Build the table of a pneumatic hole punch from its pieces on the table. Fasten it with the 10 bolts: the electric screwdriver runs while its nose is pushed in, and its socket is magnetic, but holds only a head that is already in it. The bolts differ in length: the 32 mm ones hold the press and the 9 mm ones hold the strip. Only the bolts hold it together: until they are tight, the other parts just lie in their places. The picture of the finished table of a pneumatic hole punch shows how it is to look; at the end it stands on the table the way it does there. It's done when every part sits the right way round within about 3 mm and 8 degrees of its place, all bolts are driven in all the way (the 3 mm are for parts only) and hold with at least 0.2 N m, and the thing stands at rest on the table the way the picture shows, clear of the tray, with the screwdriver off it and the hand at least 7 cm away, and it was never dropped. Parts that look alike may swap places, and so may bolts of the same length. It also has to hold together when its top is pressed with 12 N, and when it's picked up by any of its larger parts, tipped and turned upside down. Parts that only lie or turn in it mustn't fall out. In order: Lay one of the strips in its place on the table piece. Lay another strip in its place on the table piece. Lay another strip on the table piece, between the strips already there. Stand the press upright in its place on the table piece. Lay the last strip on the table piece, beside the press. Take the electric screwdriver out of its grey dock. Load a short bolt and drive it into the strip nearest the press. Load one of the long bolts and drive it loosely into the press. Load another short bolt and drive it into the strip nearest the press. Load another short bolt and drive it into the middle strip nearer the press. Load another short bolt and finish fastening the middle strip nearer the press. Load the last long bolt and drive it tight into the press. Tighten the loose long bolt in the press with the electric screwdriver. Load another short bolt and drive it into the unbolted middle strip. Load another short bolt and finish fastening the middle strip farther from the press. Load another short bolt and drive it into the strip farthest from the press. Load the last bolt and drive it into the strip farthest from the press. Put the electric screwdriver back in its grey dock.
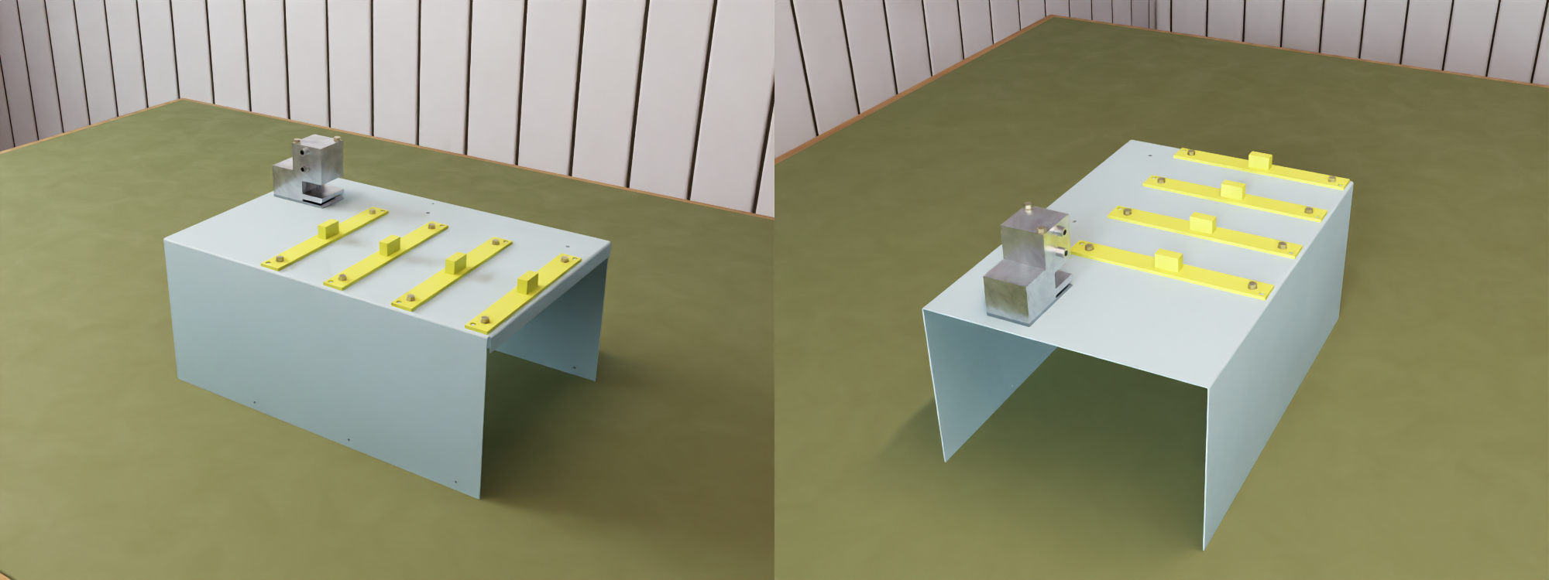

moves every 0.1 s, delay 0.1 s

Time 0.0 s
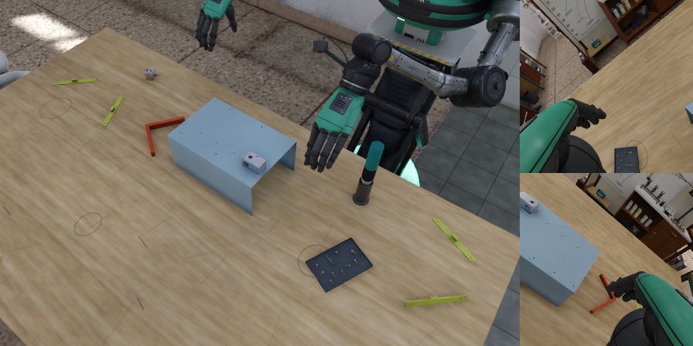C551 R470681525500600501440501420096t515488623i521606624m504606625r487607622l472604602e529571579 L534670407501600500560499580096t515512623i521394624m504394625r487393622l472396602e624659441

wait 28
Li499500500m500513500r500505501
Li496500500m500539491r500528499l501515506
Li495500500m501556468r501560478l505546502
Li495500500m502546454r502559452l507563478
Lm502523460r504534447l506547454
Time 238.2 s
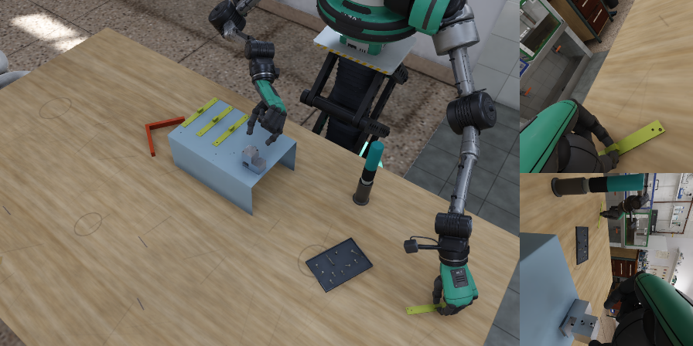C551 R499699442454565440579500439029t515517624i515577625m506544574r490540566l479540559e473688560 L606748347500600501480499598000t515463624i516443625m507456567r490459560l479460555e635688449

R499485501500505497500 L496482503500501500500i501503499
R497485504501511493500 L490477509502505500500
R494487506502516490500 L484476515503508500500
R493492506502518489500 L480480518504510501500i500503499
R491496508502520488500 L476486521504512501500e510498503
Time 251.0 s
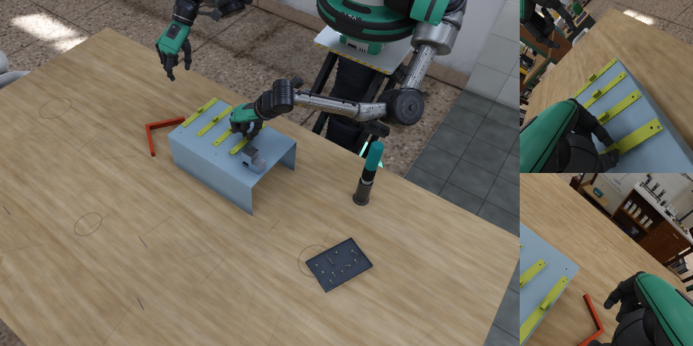C551 R440692498500600501440501420029t515517624i515577625m506544574r490540566l479540559e473688588 L491714456494600493582501443000t515462624i516443625m507456567r490459560l479460555e590689456

L501500498
L502500501
L502500501t500495498
L501501499
hold
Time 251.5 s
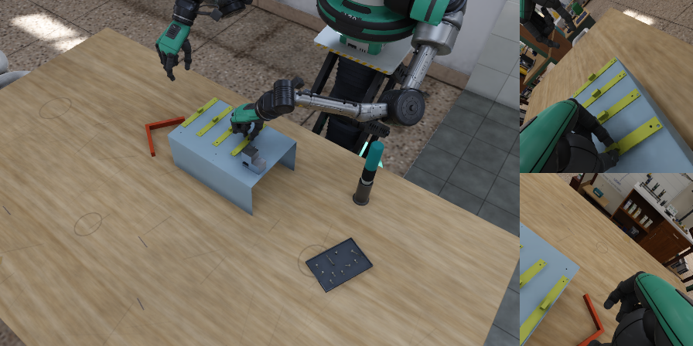C551 R440692498500600501440501420029t515517624i515577625m506544574r490540566l479540559e473688588 L492714456494600493582501443000t516462624i516443626m507456567r490459560l479460555e591689456

L500501500
L499500501t500496499
L498500502
L497500502
hold
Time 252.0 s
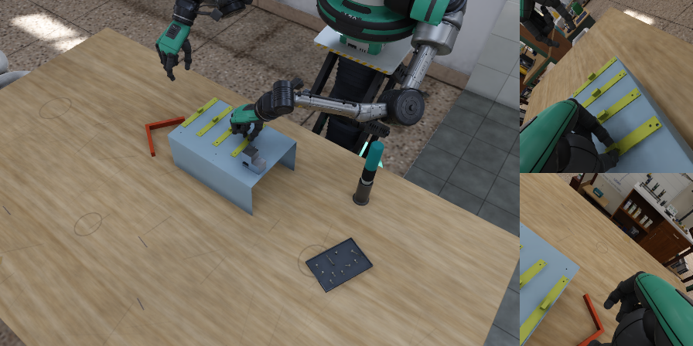C551 R440692498500600501440501420029t515517624i515577625m506544574r490540566l479540559e473688588 L491714456494600493582501443000t515462624i516443626m507456567r490459560l479460555e590689456

L501500499
L503500498
hold
hold
L500501500
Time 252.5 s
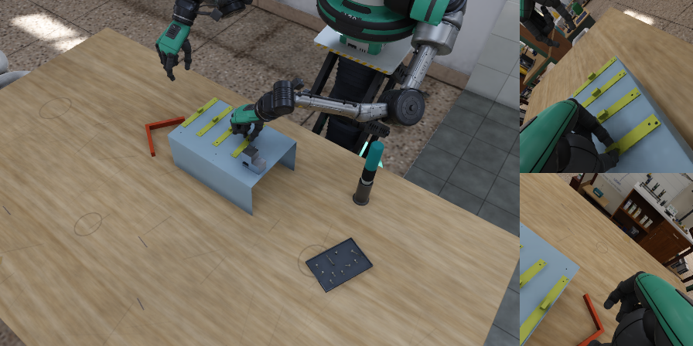C551 R440692498500600501440501420029t515517624i515577625m506544574r490540566l479540559e473688588 L491714456494600493582501443000t516462624i516443626m507456567r490459560l479460555e591689456

hold
hold
hold
hold
L499500500
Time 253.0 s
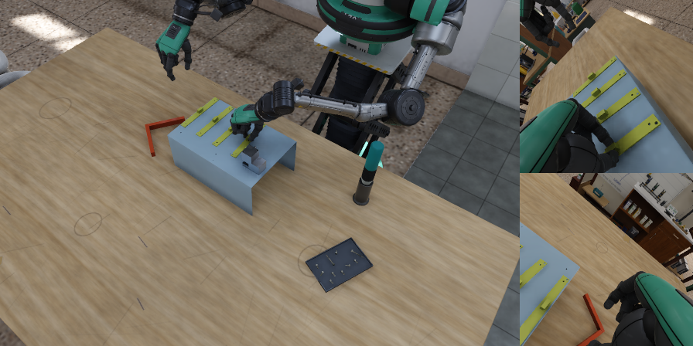C551 R440692498500600501440501420029t515517624i515577625m506544574r490540566l479540559e473688588 L491715456494600493582501443000t516462624i516443626m507456567r490459560l479460555e590689456

hold
hold
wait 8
Lt500496499
Lt500499500i500502500
Lt500501500i500499500
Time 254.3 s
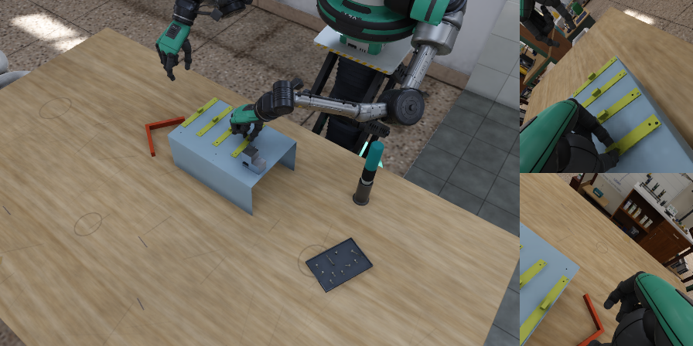C551 R440692498500600501440501420029t515517624i515577625m506544574r490540566l479540559e473688588 L491715456494600493582501443000t516462624i516443626m507456567r490459560l479460555e590689456

Lt500501500i500499500
Lt500502500i500498500
Lt500502500i500497500
Lt500505500i499494500m500500501r500500501
Lm500500502r500500502l500500502
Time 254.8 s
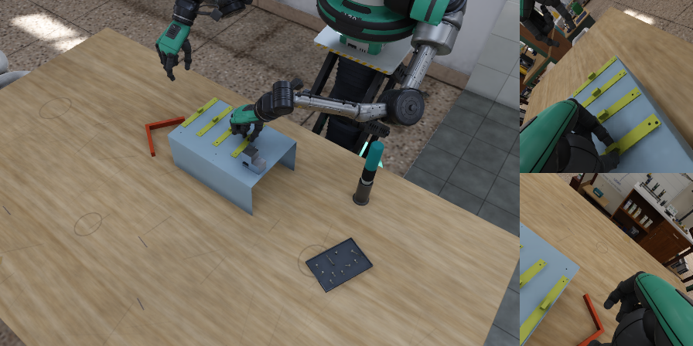C551 R440692498500600501440501420029t515517624i515577625m506544574r490540566l479540559e473688588 L491715456494600493582501443001t516464624i516442626m507456567r490459560l479460555e590689456

Li499497500r500501504
Lt500502500m500500502r500501504
Lm500500502l500500502
L500493501t500502500i500499499m500500502r500500502
L500485500m500500502
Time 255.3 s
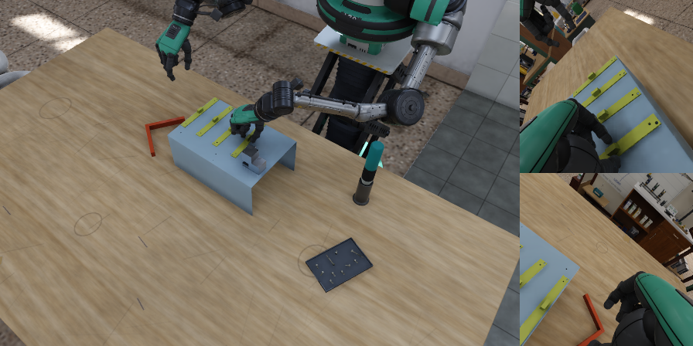C551 R440692498500600501440501420029t515517624i515577625m506544574r490540566l479540559e473688588 L491715456494600493582501443008t515469624i515437626m507456570r490460564l478460557e590689456

L495476495t500502500i500498500m500500502l500501501
L491472488m499500502
L486473481
L484479477m500500501l501500501
L487485480m500501501l501500501
